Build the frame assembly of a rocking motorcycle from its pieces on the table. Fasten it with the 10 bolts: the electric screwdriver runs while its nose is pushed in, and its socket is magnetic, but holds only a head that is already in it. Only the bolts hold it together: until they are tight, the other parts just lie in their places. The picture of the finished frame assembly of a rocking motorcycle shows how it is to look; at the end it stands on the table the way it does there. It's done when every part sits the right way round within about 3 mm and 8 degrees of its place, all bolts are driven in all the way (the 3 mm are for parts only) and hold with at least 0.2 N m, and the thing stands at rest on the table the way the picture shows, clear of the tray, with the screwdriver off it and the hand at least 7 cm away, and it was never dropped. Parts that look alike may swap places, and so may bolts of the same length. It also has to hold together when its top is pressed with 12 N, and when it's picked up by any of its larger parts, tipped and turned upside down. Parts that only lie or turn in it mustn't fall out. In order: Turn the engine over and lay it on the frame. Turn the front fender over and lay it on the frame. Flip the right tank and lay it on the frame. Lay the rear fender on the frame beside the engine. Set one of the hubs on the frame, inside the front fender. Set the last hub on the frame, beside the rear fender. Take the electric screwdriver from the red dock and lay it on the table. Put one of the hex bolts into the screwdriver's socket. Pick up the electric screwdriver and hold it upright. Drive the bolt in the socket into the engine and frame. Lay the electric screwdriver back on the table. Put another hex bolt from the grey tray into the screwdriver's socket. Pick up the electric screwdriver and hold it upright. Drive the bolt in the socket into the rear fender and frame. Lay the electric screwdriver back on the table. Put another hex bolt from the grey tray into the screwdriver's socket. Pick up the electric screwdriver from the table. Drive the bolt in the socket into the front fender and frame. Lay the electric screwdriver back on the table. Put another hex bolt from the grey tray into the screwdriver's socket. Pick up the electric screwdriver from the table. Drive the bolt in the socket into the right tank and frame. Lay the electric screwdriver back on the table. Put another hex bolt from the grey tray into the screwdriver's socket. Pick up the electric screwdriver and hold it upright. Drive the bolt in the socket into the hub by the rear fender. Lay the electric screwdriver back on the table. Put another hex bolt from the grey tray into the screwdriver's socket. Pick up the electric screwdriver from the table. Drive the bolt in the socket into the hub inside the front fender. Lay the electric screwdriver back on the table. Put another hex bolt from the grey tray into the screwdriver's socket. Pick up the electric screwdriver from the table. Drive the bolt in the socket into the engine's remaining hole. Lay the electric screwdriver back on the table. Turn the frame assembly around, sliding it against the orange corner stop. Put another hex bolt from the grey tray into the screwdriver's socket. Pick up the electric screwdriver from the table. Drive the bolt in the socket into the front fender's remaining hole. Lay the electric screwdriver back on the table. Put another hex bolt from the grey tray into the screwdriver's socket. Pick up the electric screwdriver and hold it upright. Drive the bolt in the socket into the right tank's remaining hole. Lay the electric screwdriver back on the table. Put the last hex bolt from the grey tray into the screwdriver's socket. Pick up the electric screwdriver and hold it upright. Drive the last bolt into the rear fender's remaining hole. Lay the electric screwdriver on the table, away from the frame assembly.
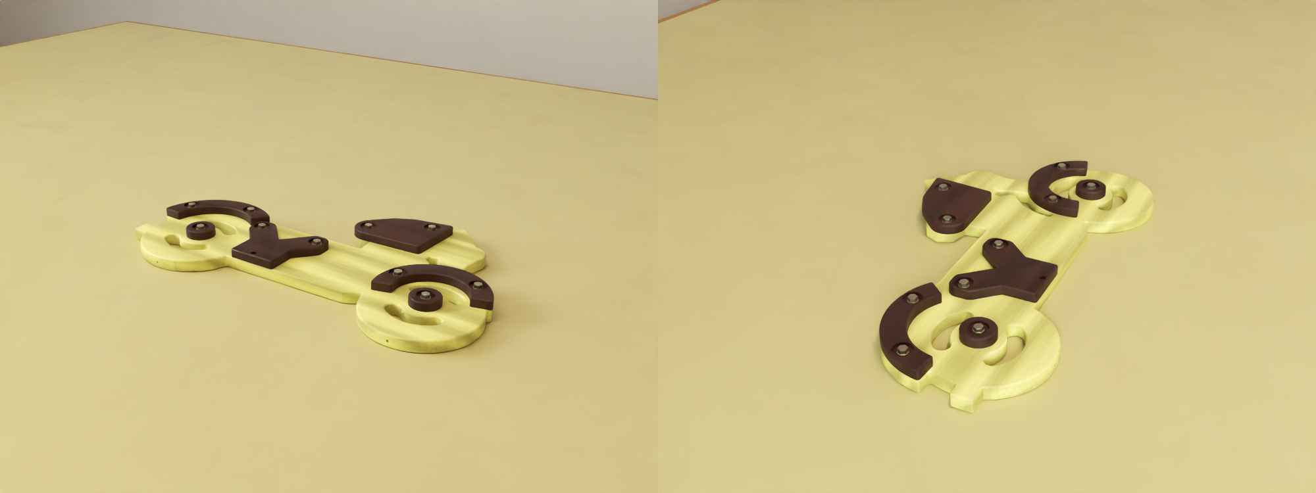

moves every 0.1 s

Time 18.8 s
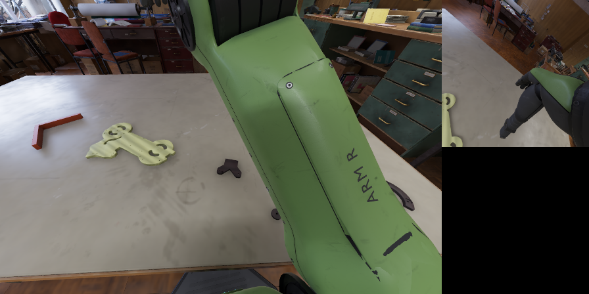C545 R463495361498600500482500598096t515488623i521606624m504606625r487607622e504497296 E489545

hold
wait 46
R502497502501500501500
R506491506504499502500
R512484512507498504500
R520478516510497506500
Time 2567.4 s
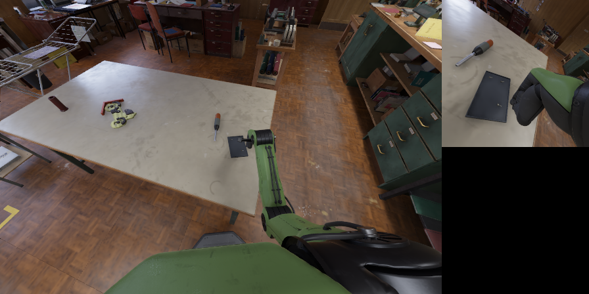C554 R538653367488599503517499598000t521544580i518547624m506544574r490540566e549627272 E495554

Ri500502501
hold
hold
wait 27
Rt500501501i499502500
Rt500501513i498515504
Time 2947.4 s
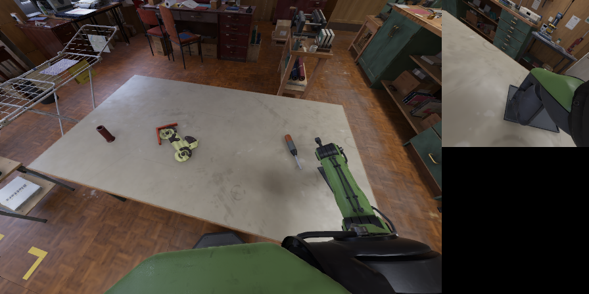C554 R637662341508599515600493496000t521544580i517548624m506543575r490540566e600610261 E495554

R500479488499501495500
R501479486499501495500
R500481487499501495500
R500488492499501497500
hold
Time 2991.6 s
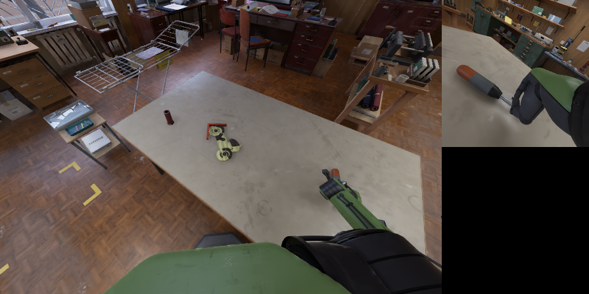C554 R641671305521597514597482483000t518541606i519554607m506545564r490543557e610602234 E495554

R500500499500500500500
hold
hold
R499500499
R498501491501501500500
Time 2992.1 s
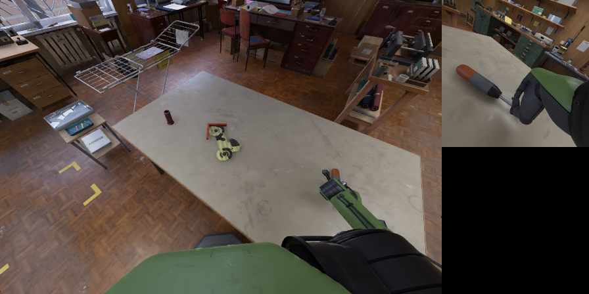C554 R641671304521597514597482483000t518541606i519554607m506545564r490543557e610602233 E495554

R497502481501503499500
R495504470502505499500
R494508466503506500500
R494515468503506502500
R496519476503506503500
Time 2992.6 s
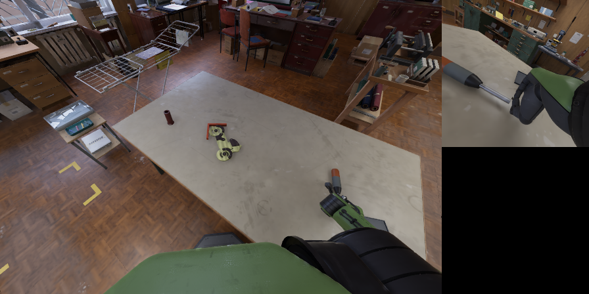C554 R639676289522596516595483473000t518541606i519554607m506545564r490543557e612598225 E495554

R499517490502504503500
R501510501501502502500
R500505505
hold
hold
hold
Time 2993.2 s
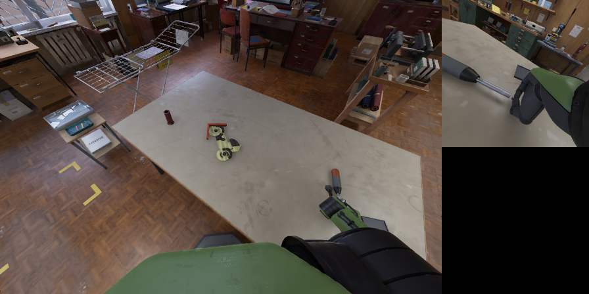C554 R639679289520597517594486470000t518541606i519554607m506545564r490543557e610601224 E495554

hold
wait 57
R500500500501500500500
R501500500
R501500500502499500500
R501500501503499500500
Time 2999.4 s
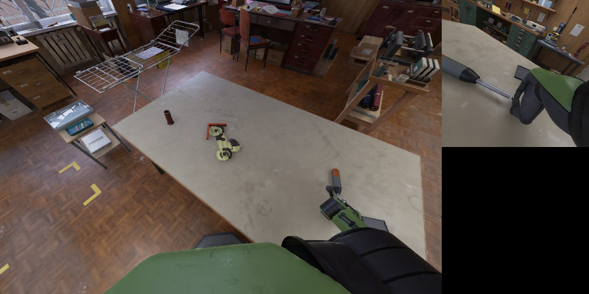C554 R639679289519596519595487470000t518541606i519554607m506545564r490543557e610600224 E495554

R501500501503499501500
R501500500502499501500
R500500500502499501500
R500500501502499501500
R501500501503499501500
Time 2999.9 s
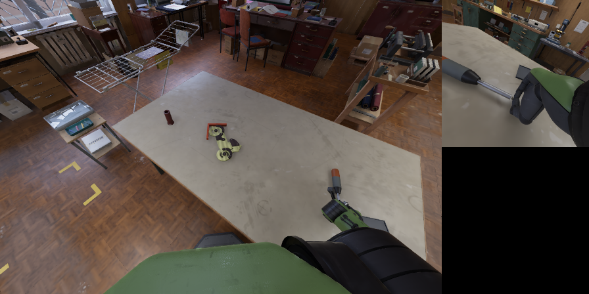C554 R640680290518595524595489472000t518541606i519554607m506545564r490543557e611599223 E495554

R501500500503499501500
R500500500502499501500
R500500502
R501500503
R501500503
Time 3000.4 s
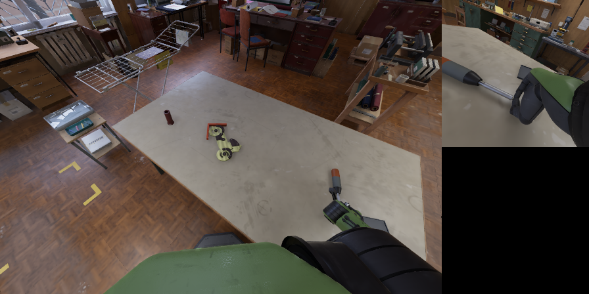C554 R640680290517595527596491473000t518541606i519554607m506545564r490543557e612598223 E495554

R501500503500500500500
Rt500502499
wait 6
R500500501
hold
hold
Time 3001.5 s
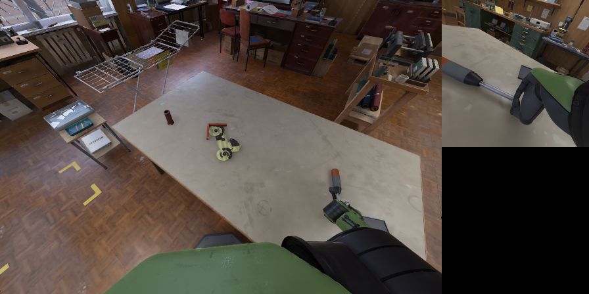C554 R640680291517595527596491473000t518541606i519554607m506545564r490543557e612598223 E495554

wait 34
Rt500501499i500498499
Rt500501500i500499500
R500500500t500499500i500501500
Rt500497500i500503500
Rt500495501i499505500
Rt500493500i499507500m500500502r500499502
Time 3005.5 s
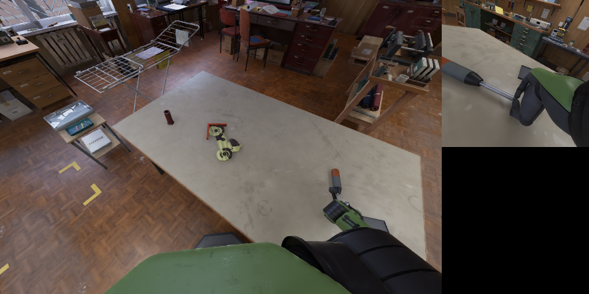C554 R640680291517595527596491473000t517537606i518558607m506545564r490543557e612598223 E495554

Ri499506500m500499505r500499505
Rt500496500m500500506r500498506
Ri500501501m500500506r500499506
Rm500499505r500499504
R500497500r500500503
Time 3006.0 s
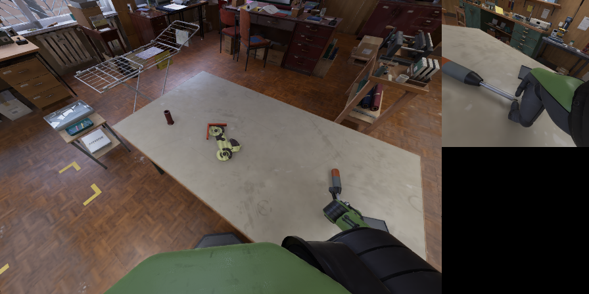C554 R640680291517595527596491473006t517532606i518562608m506544573r490540565e612598223 E495554

R500491500501499499500m500500502
R500484500500499497500m500500501r500500501
R499477500499498495500
R499473501498497494500
R500473501497497493500
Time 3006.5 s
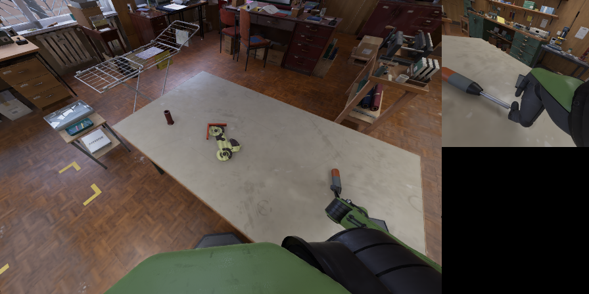C554 R640669291523594526596483476006t517532606i518562608m507543574r490540566e617591224 E495554

R500479500497498494500
R500489500498499497500
hold
hold
hold
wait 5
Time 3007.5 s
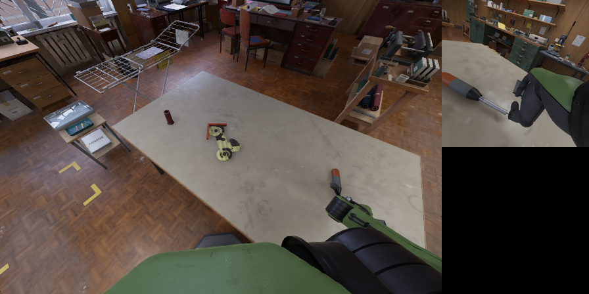C554 R641665291526593524595479478006t517532606i518562608m507543574r490540566e619587225 E495554

hold
hold
hold
hold
hold
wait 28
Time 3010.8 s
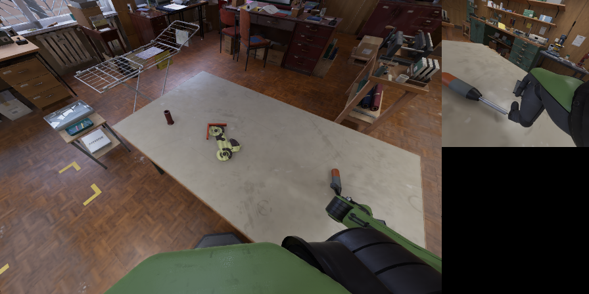C554 R641665291526593524595479478006t517532606i518562608m507543574r490540566e619587225 E495554

hold
hold
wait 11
Rt500499501i500501501
Rt501494508i499509510m499501507
Rt501479517i498523517m498510531
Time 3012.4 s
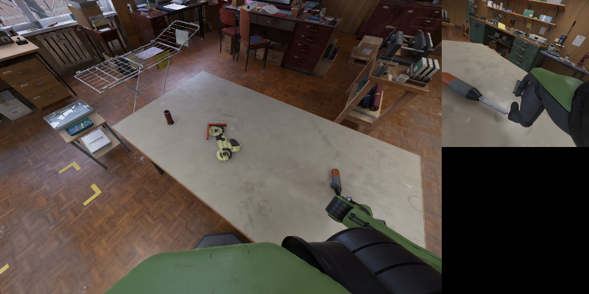C554 R641665291526593524595479478009t518530608i518565612m506543576r490540566e619587225 E495554

Rt499465516i501533514m499538547
Rt498465509i504529506m500553541
Ri506516500m501547519
Rt498490499i505508499m502529503
Rt499496499i503504499m501514499
